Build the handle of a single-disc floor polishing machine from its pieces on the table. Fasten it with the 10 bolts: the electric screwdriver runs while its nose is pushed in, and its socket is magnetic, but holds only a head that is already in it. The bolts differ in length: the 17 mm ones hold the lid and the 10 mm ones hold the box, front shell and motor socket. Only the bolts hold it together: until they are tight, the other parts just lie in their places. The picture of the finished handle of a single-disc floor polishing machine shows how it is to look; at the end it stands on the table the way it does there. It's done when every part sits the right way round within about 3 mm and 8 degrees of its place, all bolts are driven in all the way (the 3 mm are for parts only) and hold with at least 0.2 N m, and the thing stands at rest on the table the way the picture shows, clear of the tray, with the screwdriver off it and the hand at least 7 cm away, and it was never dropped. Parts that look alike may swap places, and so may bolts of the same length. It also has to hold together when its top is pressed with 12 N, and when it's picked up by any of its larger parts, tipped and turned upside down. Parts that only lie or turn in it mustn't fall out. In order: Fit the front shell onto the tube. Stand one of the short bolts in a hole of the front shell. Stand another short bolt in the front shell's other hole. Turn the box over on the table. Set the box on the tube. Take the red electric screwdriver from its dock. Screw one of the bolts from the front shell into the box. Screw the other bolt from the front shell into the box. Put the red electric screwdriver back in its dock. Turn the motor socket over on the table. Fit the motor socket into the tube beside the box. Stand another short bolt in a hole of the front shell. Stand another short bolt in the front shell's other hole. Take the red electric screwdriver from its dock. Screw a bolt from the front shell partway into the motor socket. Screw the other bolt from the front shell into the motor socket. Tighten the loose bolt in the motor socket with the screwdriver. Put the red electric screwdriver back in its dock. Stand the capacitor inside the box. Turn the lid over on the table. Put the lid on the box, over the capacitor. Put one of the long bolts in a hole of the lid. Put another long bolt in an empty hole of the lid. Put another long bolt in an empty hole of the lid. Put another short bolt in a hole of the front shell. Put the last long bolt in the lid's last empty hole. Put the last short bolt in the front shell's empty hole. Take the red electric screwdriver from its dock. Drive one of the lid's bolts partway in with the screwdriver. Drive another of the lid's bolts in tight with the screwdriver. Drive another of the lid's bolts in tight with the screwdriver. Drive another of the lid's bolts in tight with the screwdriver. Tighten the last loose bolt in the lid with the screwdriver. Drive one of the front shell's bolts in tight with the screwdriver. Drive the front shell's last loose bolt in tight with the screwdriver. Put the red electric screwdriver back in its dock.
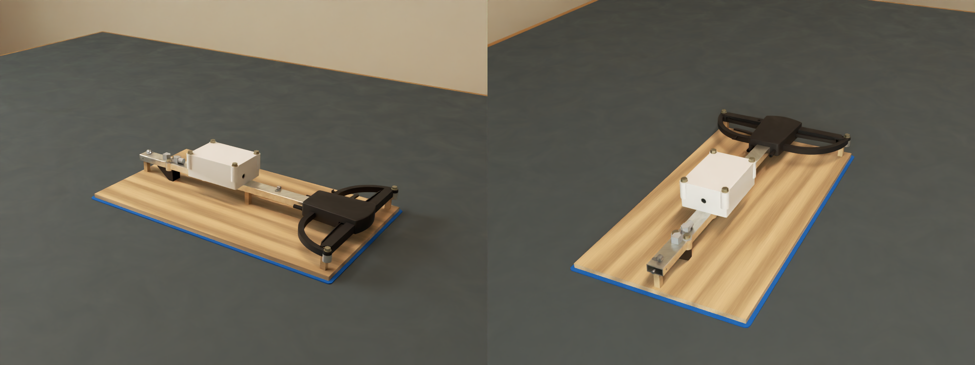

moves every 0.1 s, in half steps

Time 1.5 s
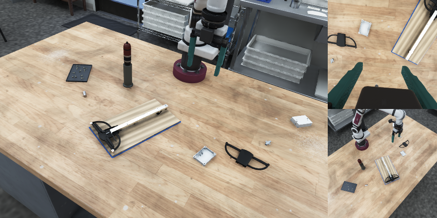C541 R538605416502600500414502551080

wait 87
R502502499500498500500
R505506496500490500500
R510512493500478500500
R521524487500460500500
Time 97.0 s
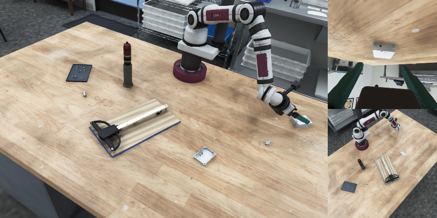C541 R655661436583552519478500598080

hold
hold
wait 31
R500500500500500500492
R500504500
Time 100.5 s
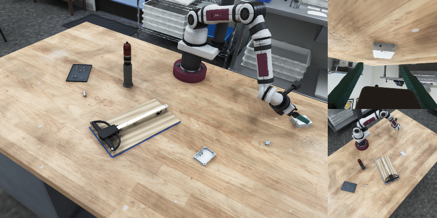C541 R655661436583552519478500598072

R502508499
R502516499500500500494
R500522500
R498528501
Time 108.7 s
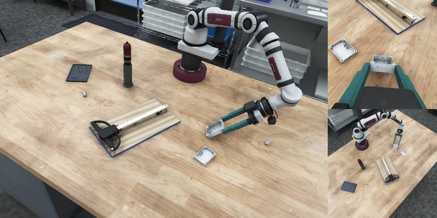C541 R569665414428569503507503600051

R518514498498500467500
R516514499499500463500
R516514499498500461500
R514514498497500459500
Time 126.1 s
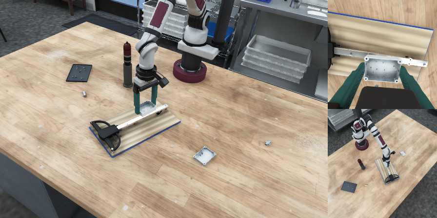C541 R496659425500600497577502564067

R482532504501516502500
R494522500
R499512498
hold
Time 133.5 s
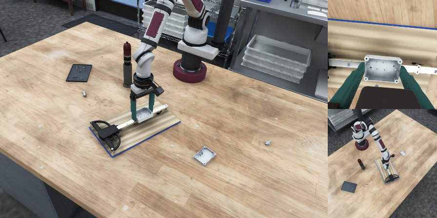C541 R495667425499600497579503561067

R500502500500500500511
hold
R500500500
R500498500
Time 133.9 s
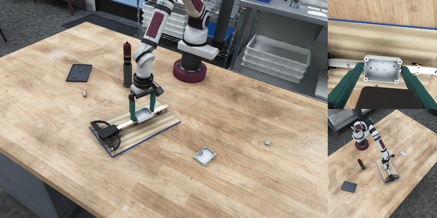C541 R495667425499600497579503561078

R500496500
R500494500
R500490500
R500484500
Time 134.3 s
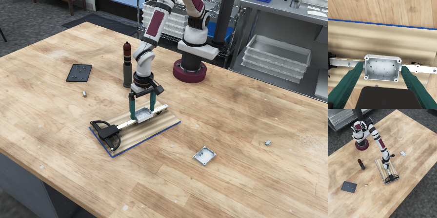C541 R495665425499600497579503561078

R499480498
R500478500501500502493
R501476502
R501470510503496501500
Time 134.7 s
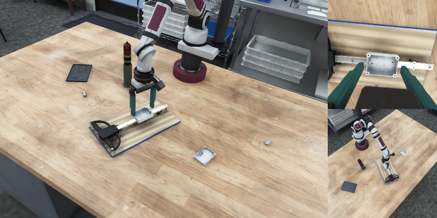C541 R495660425498600497579503561071

R498464534504490505500
R497460562507482508493
R496460587511474513500
R495460602514470517493
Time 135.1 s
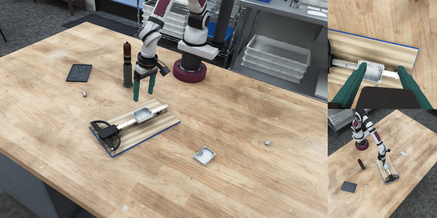C541 R494652440491600500569506572058

R494460611514468517500
R492460614516466516500
R492462614516466518500
R494462611516468518500
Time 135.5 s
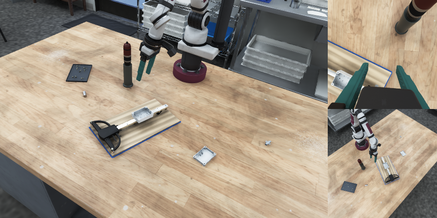C541 R492644463478597505549507587057

R496462606516470516500
R494468594515474514503
R486482574512480511500
R480496555509486508500
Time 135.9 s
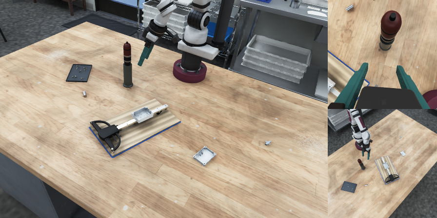C541 R490639481468594506532505595060

R477506533
R482508516505500503496
R489506506
hold
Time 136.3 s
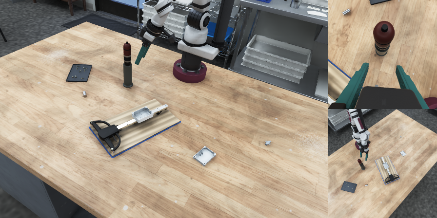C541 R487640484466594508531503595056

hold
hold
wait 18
R498500501
R490502503
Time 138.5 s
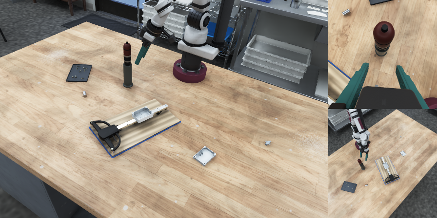C541 R487640484466594508531503595056

R483508505
R475512506
R466514507
R461516510
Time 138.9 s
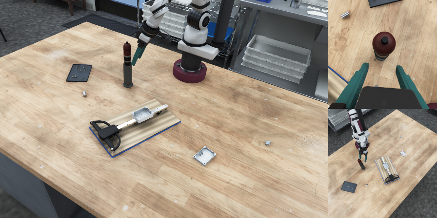C541 R482642486467594508531503595056

R459516511
R459514509
R463510508
R472508505
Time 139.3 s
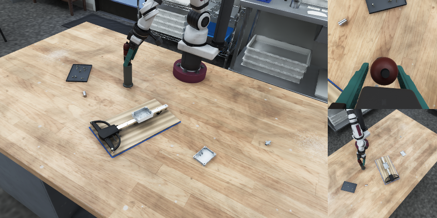C541 R473646488467594508531503595056

R484504503
R492502502
hold
hold
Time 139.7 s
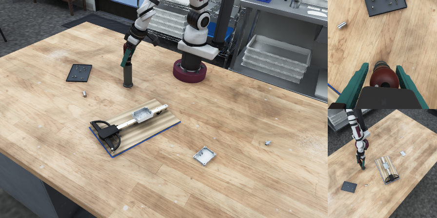C541 R471646488466594508531503595056

R500498500500500500460
R500500500500500500460
R499500498500500500460
hold
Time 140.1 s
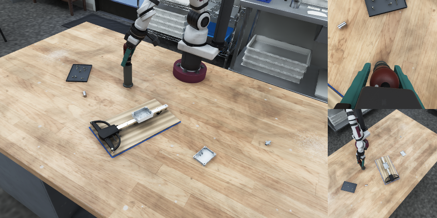C541 R471646488466594509531503595041

R500500500500500500460
hold
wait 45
R499498498
R499490498
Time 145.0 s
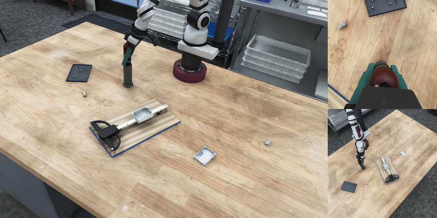C541 R471646488466594509531502595032

R501480497
R502468499
R500460500
R500452500
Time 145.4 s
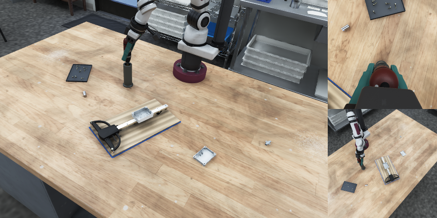C541 R471639488466594508531503595032

R499446498
R497438499
R497432499
R500426500500500500500
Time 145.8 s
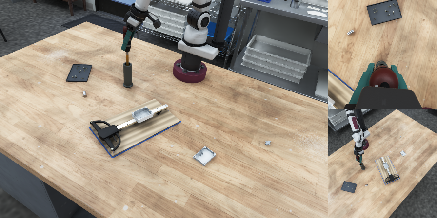C541 R471626488466594508531503595032

R501426502
R500444500500498500500
R496464489500496500500
R486478463500486500500
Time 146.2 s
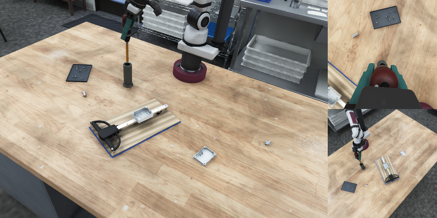C541 R471615486466594507529503596032

R477484436500474500500
R470490413500464500500
R465494398500456500500
R461500391498452501500
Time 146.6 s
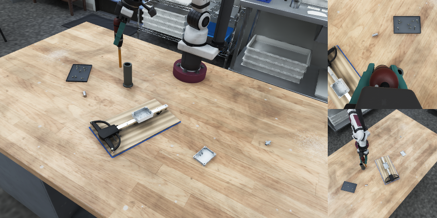C541 R464614468466594500502501600032

R459506391496452501500
R459512391497454503500
R461518393497454503500
R462526395496452501500
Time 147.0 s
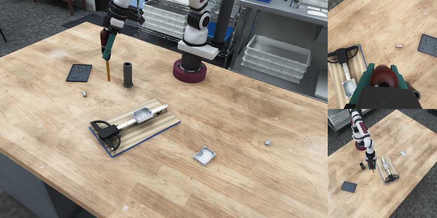C541 R456617446469594488469502595032

R462530395498454501500
R463534396498456501500
R466536400496456501500
R470536407496458501500
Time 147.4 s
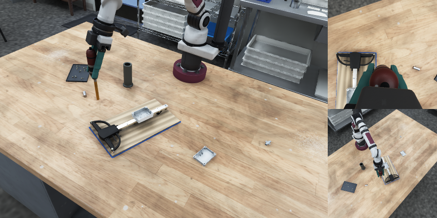C541 R448625425475594479441502581032

R474536418497464503500
R480536437497474503500
R484536457496482501500
R491530478498490501500
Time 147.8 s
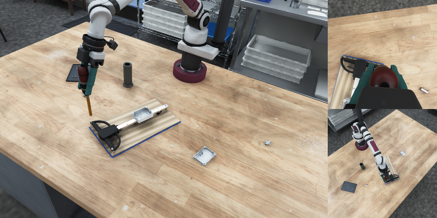C541 R444632413479594474428503569032

R496522493
R498512501
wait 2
R500498500
hold
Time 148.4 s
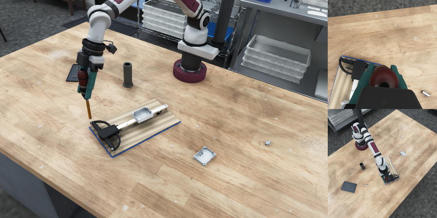C541 R443635413478594473428503569032

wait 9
R500500500
R499504504
R500508506
R501508504
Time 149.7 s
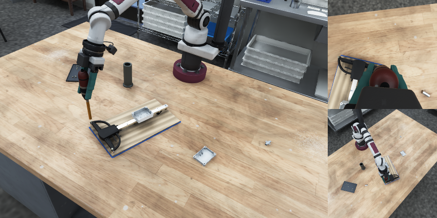C541 R443636413478594473428503569032

R501508502
R501510502
R501508502
R500506500
